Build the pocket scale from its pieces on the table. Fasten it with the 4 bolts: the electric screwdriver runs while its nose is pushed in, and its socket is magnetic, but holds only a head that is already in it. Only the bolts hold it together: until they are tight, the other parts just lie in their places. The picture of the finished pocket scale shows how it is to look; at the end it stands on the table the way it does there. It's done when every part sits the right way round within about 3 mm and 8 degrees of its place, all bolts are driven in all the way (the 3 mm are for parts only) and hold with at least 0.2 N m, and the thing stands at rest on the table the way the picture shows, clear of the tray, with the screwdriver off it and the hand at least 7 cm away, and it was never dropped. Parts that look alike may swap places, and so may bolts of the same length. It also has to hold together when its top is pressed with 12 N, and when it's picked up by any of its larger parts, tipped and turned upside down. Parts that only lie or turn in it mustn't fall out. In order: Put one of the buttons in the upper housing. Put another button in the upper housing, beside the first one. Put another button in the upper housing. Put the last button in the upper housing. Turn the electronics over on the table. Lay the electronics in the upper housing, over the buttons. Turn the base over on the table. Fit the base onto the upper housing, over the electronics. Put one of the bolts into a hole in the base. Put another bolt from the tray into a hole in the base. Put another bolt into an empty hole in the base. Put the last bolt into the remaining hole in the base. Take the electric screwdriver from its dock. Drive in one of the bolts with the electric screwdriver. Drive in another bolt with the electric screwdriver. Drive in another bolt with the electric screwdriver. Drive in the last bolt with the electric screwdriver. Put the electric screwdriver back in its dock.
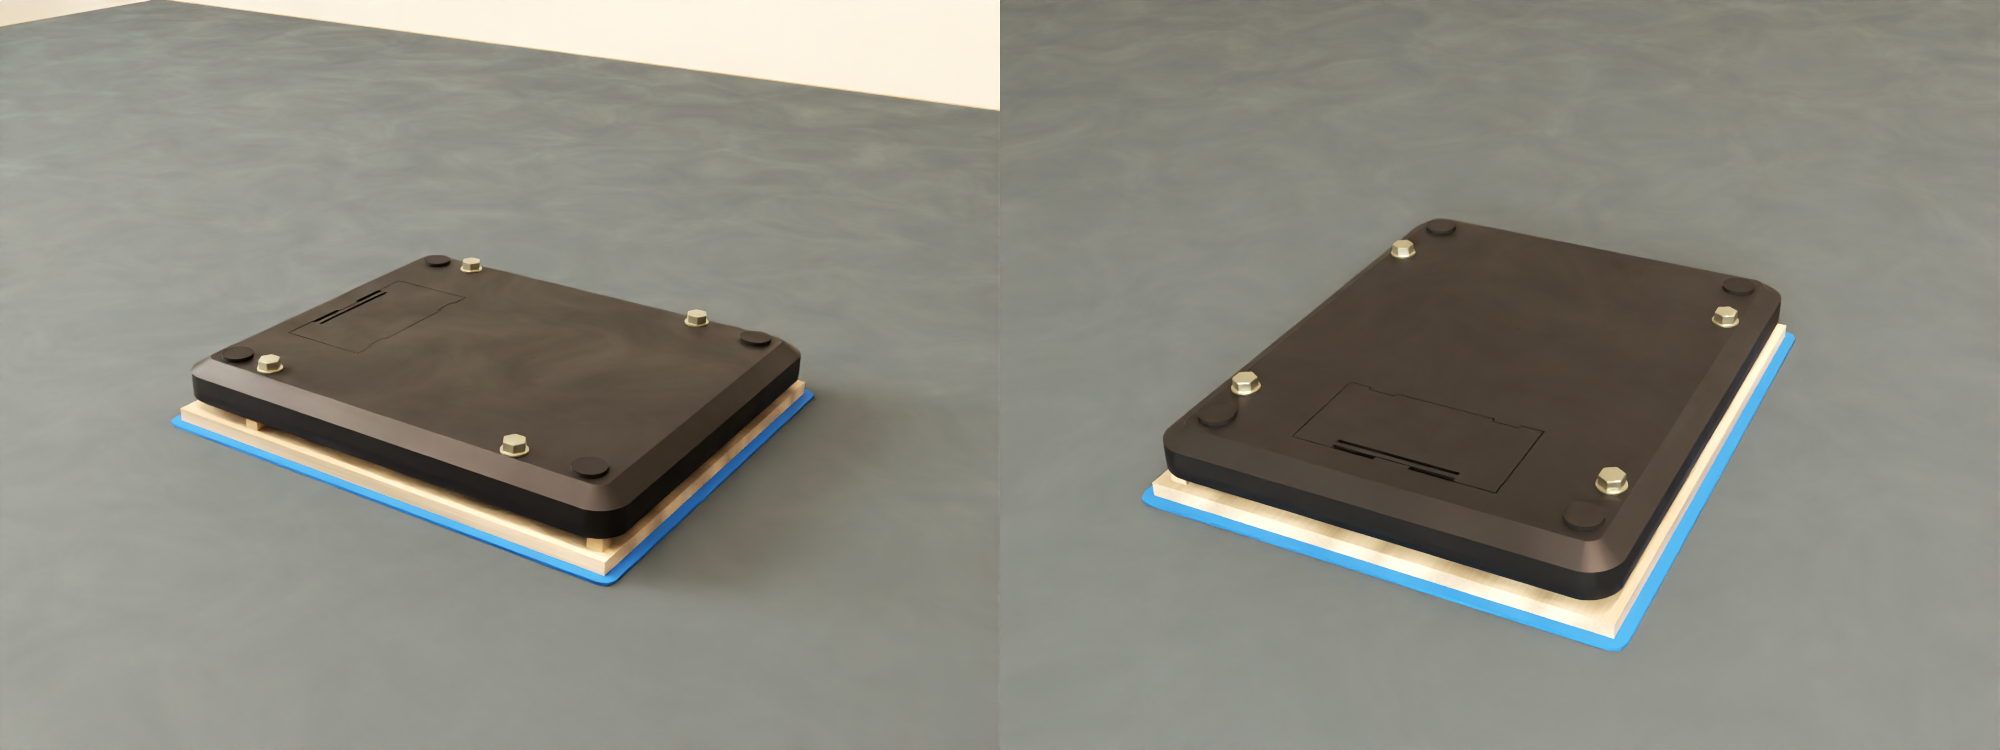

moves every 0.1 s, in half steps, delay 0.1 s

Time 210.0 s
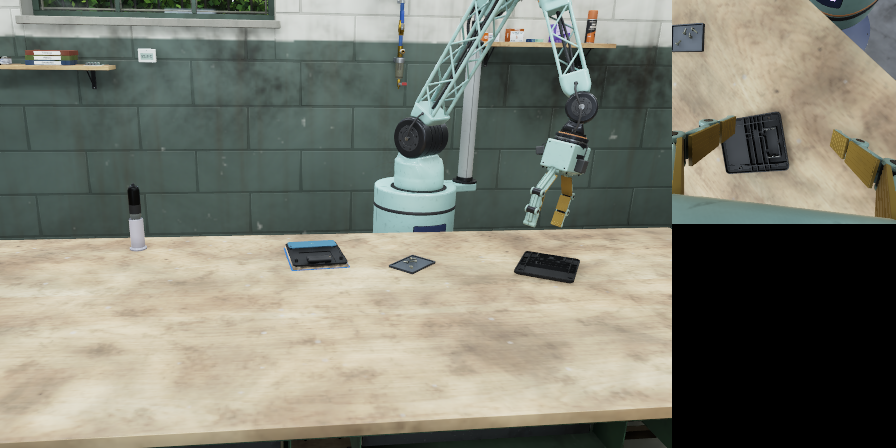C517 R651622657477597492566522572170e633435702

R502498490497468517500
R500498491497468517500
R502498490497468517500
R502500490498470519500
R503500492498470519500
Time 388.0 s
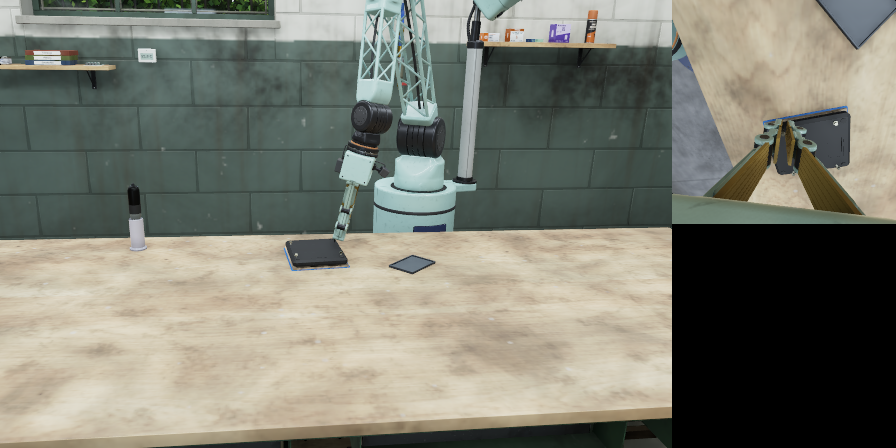C517 R505630659476597502486498401008e540434687

R498502501
R498504501
R498506501
R498508501
hold
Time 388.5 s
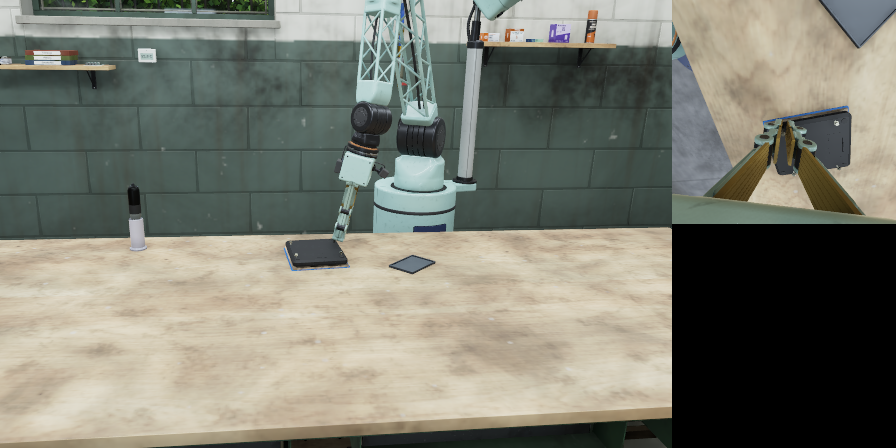C517 R505631659476597502486498401008e539435686

R500508500
hold
hold
hold
hold
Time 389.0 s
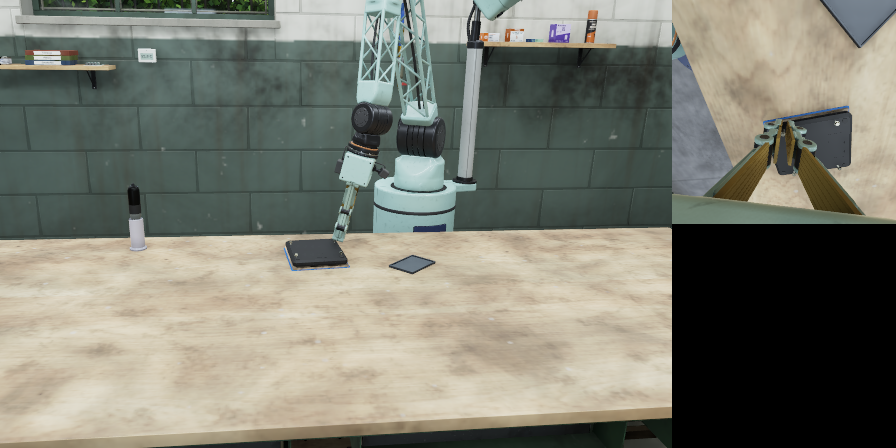C517 R505631659476597502486498401008e539435686

hold
hold
hold
hold
hold
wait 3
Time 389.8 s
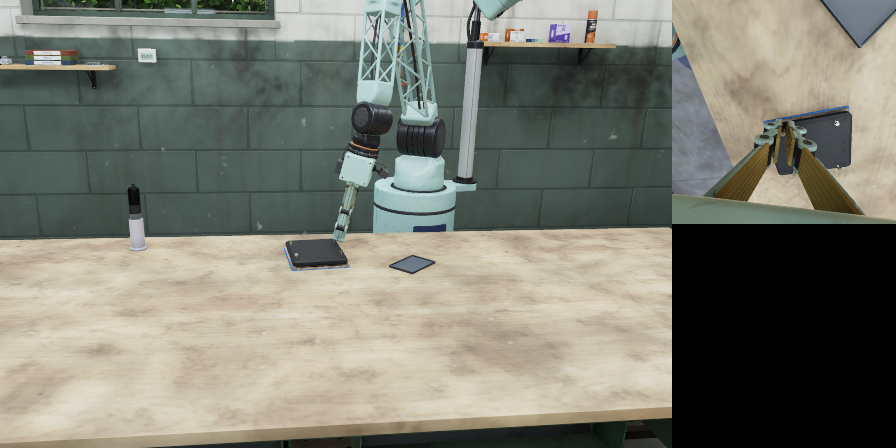C517 R505631659476597502486498401008e539435686

hold
hold
hold
hold
hold
hold
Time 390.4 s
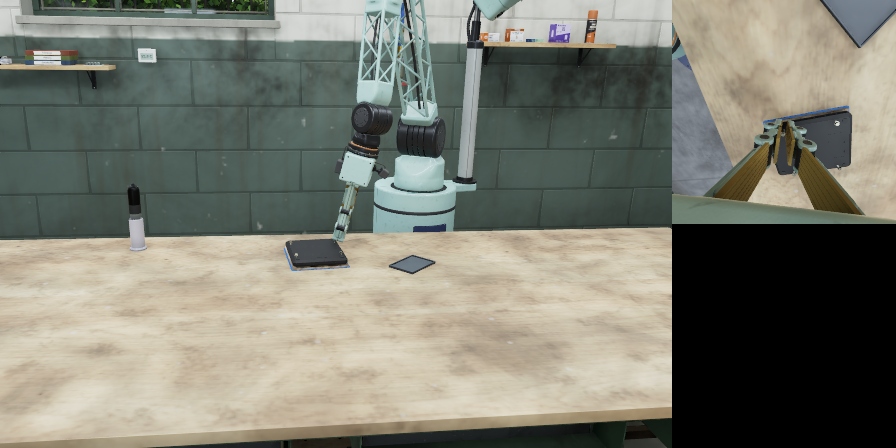C517 R505631659476597502486498401008e539435686

hold
hold
hold
hold
hold
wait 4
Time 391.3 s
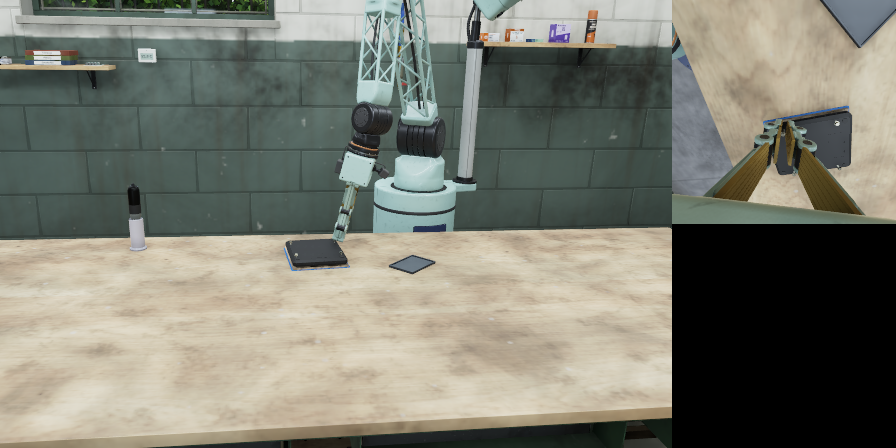C517 R505631659476597502486498401008e539435686

R499504498
R500500500
R500498500
R500496500
hold
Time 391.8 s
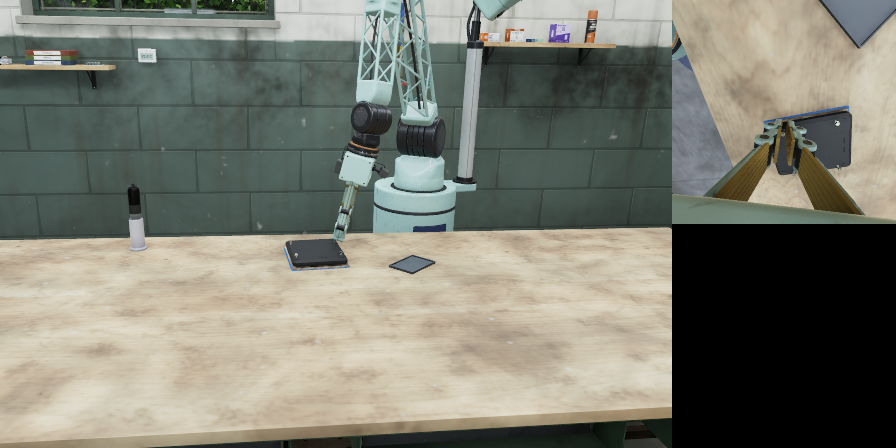C517 R505630659476597502486498401008e539435687

R501500502
R501504502
R498504501
R498504501
R498504501
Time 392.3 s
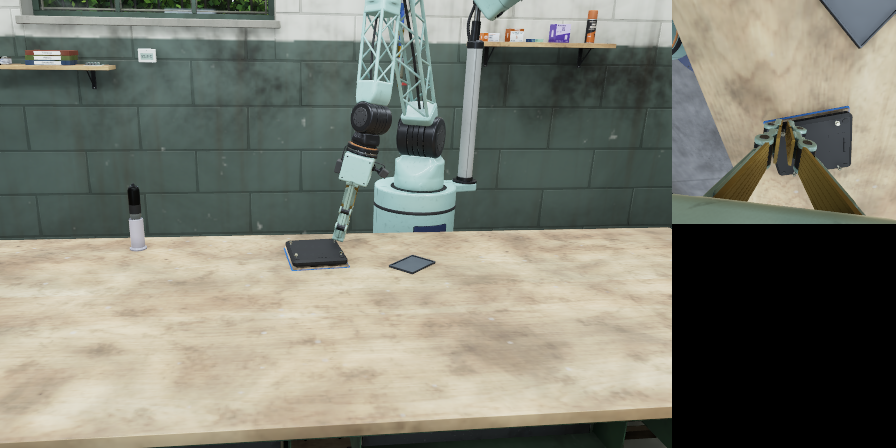C517 R505631660476597502486498401008e539435687

R500506500
R500506500
hold
hold
hold
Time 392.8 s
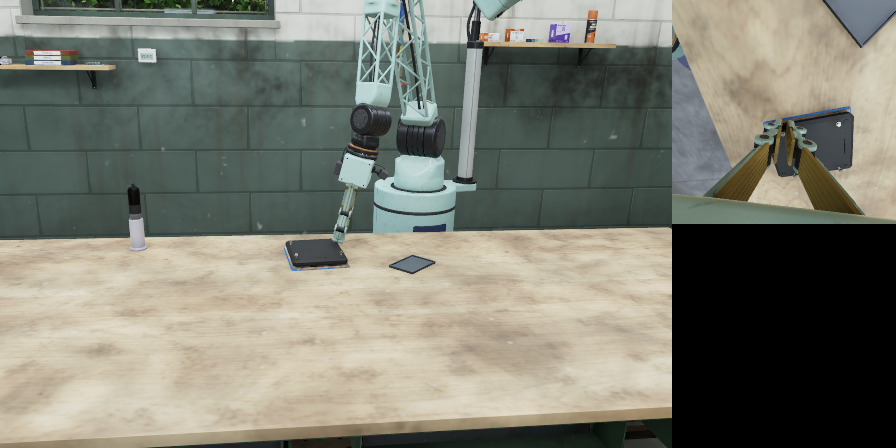C517 R505632660476597502486498401008e538435685

hold
hold
hold
hold
hold
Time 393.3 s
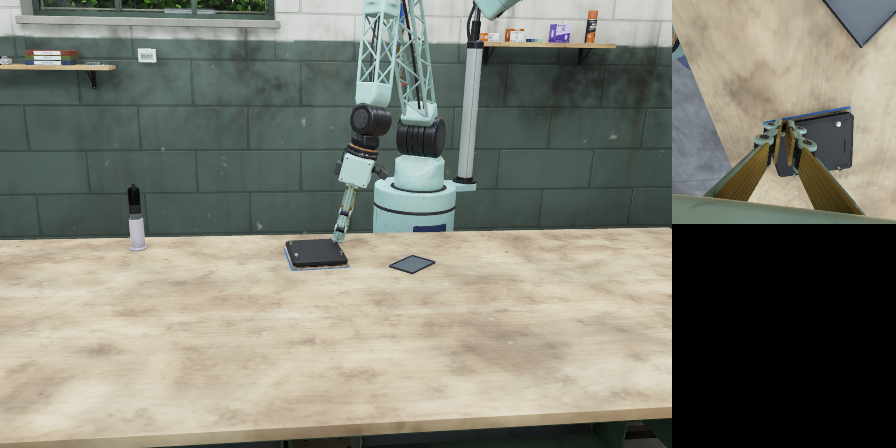C517 R505632660476597502486498401008e538435685

hold
hold
R500502500
R500502500500500500507
R500502500
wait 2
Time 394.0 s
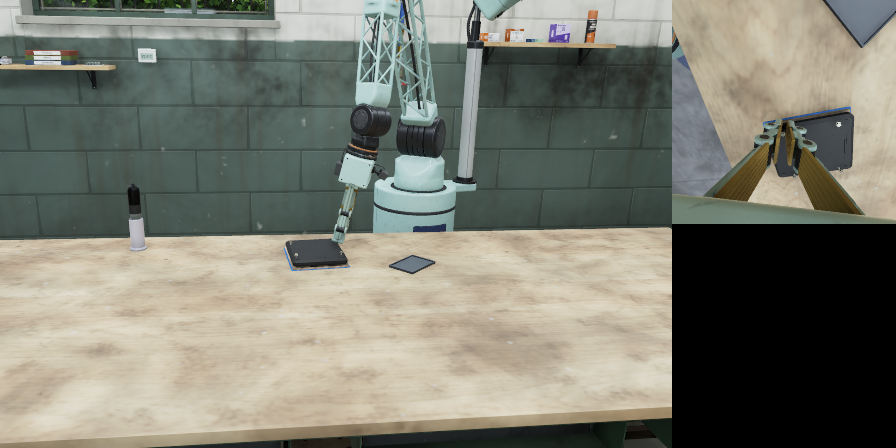C517 R505632660476597502486498401012e538436685

hold
hold
hold
R500496500
R502488499
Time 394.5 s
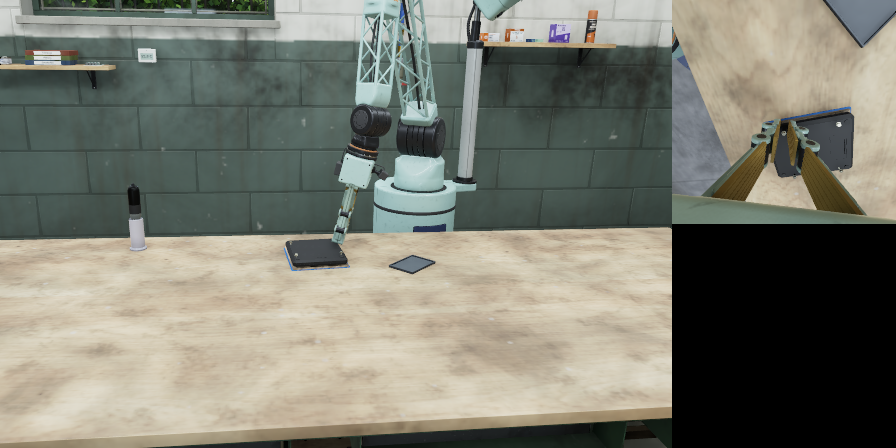C517 R505632660476597502486498401016e538436685

R503478501
R503468501
R504464500
R505464497
R505474497
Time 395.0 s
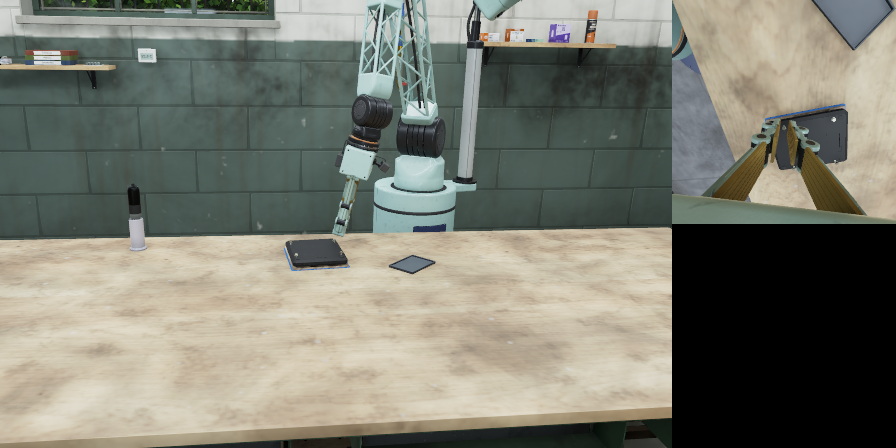C517 R506625660476597501486498401016e542431692

R504484498
R502494499
R500498500
hold
hold
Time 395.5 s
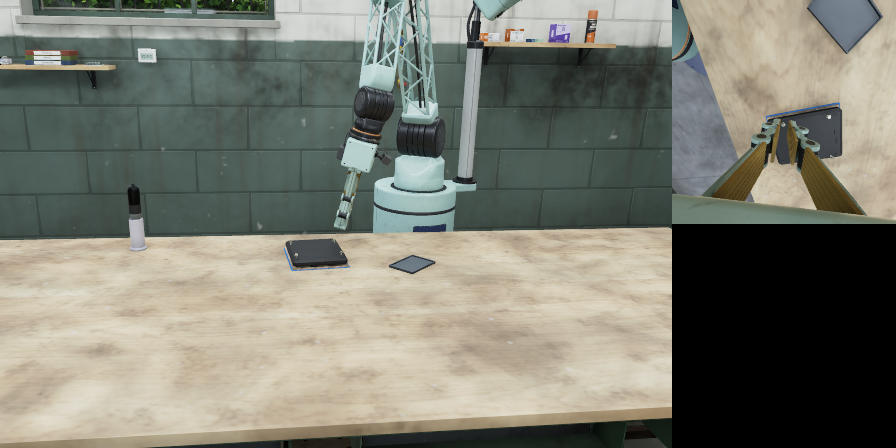C517 R506621659476597502486498401016e545429696

hold
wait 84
R493496499497502499500
R480490496494504501540
R462478494487504501540
R447468490482506500540
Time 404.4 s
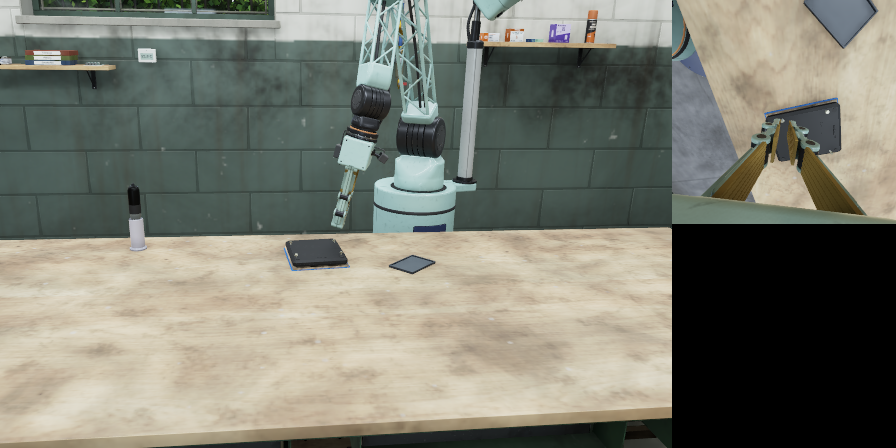C517 R503620658476597499484495401016e544428698

R430460491476508500540
R415456489472510502540
R411450489471510505528
R410450487471508505500
R411448489473508504500
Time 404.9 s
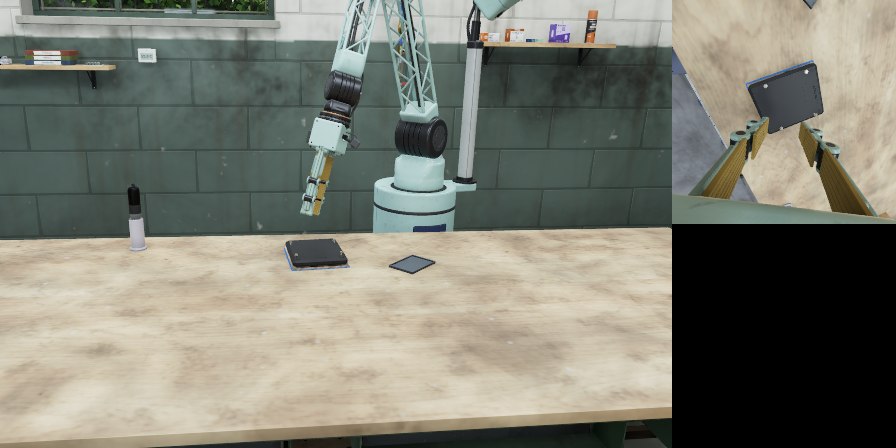C517 R482609656475594478476472407069e538424713

R409446490476508505500
R404446488477506507500
R397446489476506509500
R393446489473506508500
R394448490473506508500
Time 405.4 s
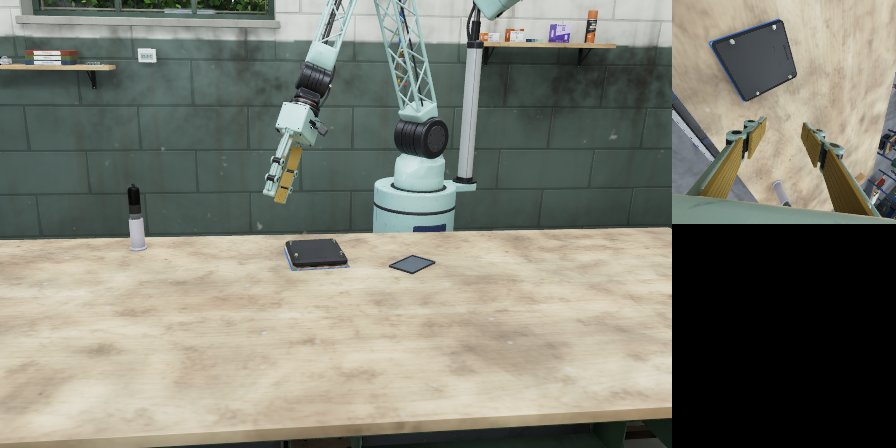C517 R458598654471586459472451417070e530423724

R393450493473504504500
R395454494474504501500
R396460496475502499500
R397466493477498493500
R398472495480494490500
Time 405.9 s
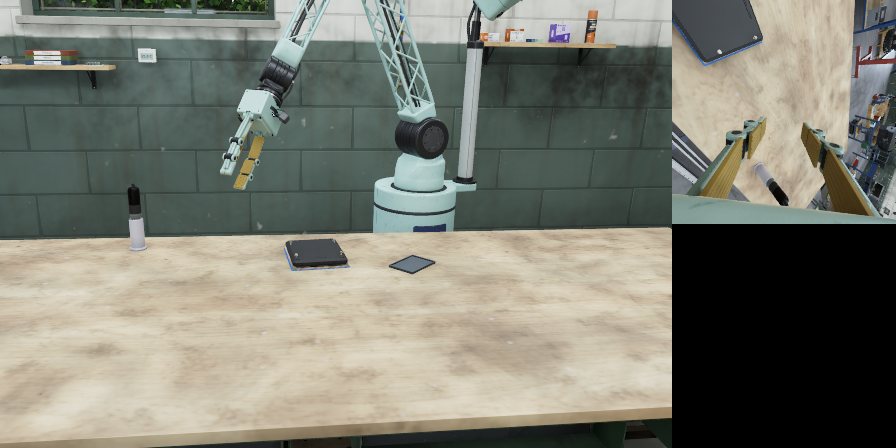C517 R429586652471575441470434431070e518426731

R405478496486490489500
R410484496490488489500
R411488500496486486500
R413492503503484488500
R416494504510482489500
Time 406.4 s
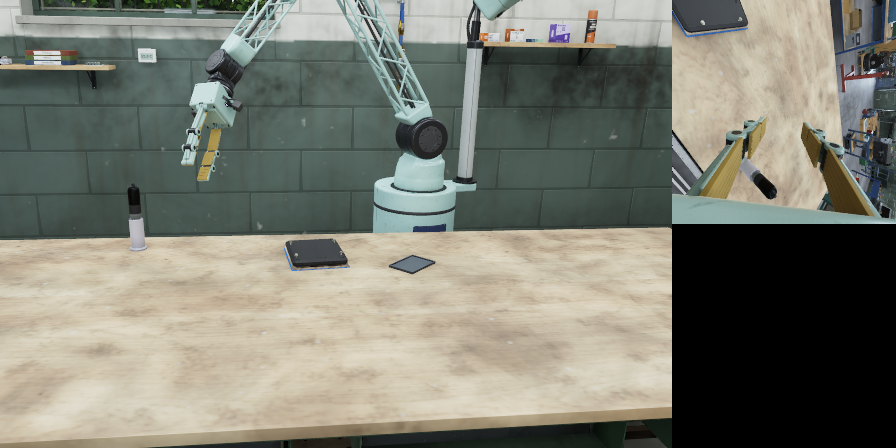C517 R404581652489574434469434432070e496435734

R416498504515482491500
R418504505522482494500
R421506506528484498500
R427508504531488501500
R431506504535490503500
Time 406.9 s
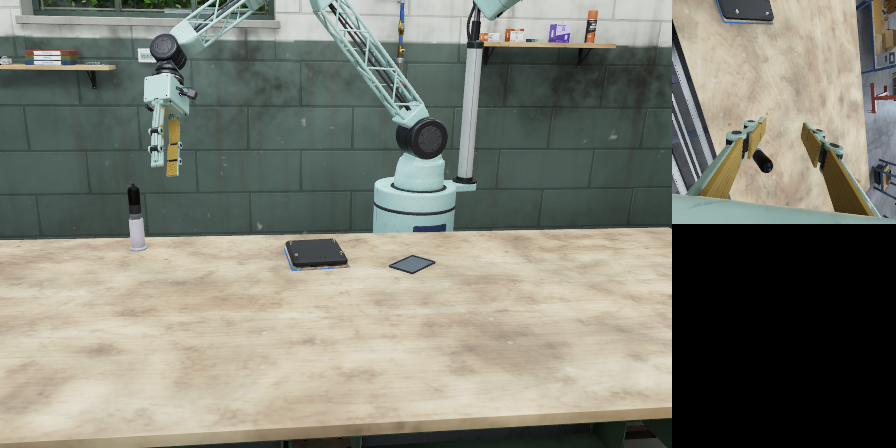C517 R382581655507587451477453415070e476449729

R435508504536492505500
R442510503537494507500
R445510501536496510500
R449508500535498512500
R454506502532498511500
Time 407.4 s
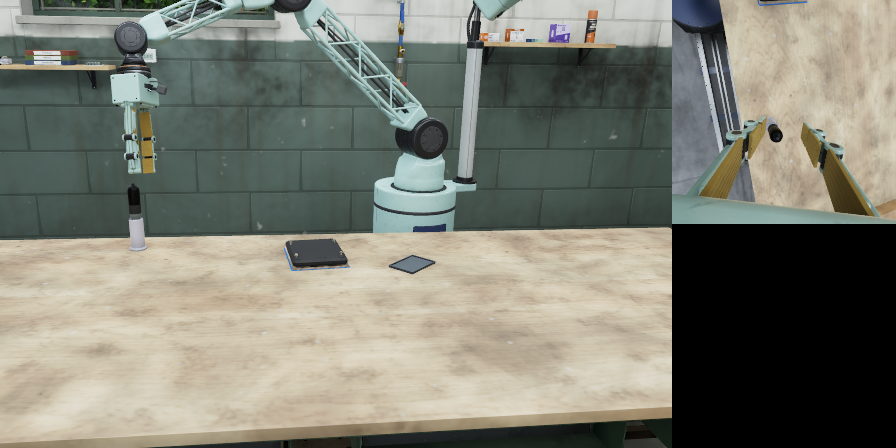C517 R365583657506598482485483403070e465464716

R464504499527500510500
R477502498518500509500
R488502497512500507500
hold
hold
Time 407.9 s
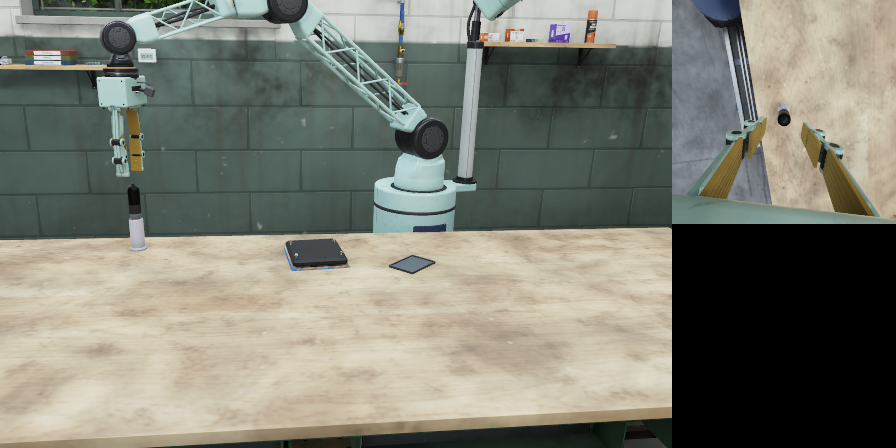C517 R358583657501600500485500401070e461472707

R500498500
hold
hold
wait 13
R502504499500500500476
R504510500
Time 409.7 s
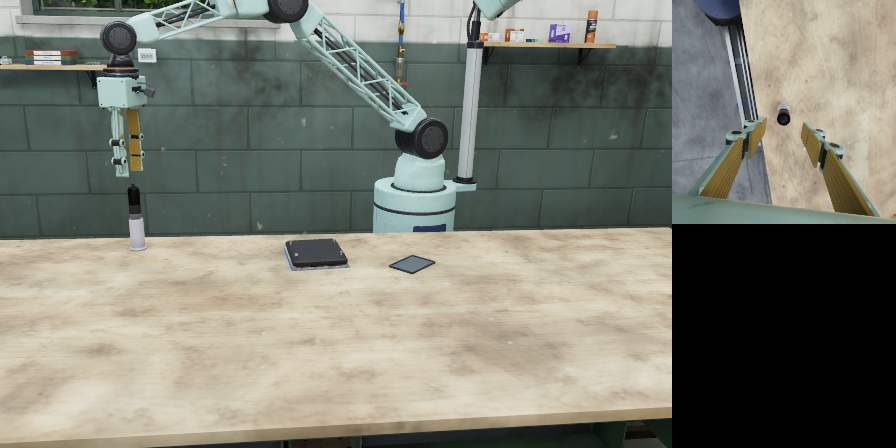C517 R358583657500600500485500401070e462472706

R505520502
R505530502
R505542502
R504548500
R503552501
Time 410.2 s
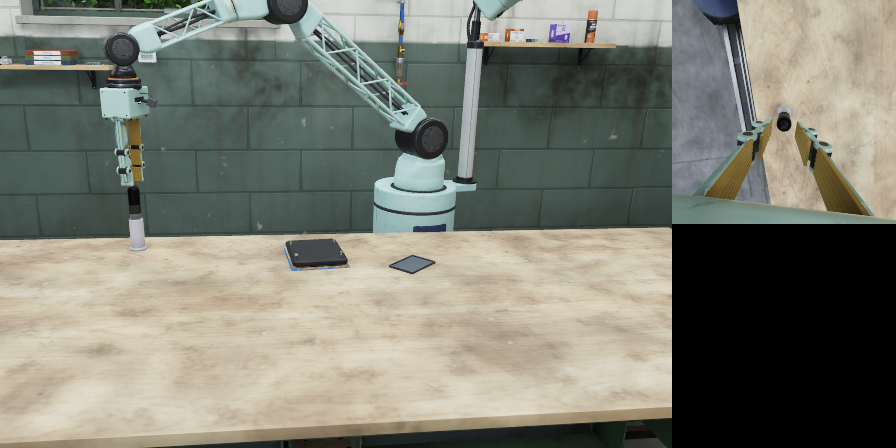C517 R359591657500600500485500401046e461472706

R500554500
R500554500
R500552500
R500540500
R500526500
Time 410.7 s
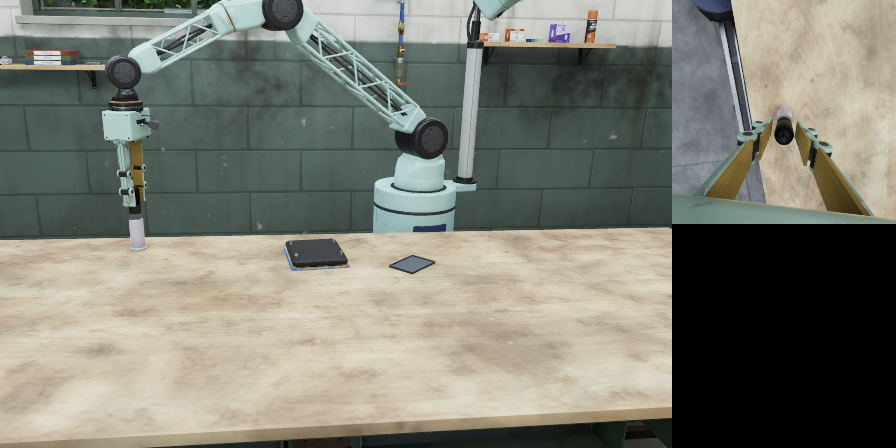C517 R359606657500600500485500401046e458477704

R502514499
hold
hold
hold
R498500501500500500474
hold
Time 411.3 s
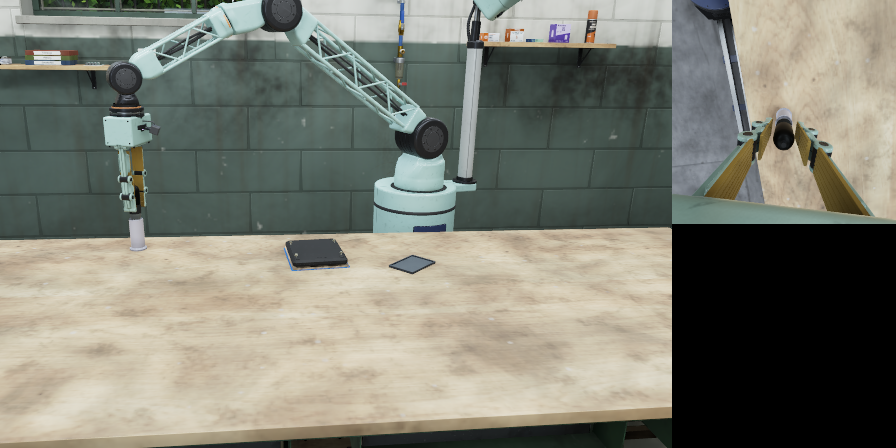C517 R359609657500600500485500401046e457478704

R500500500
hold
hold
hold
hold
hold
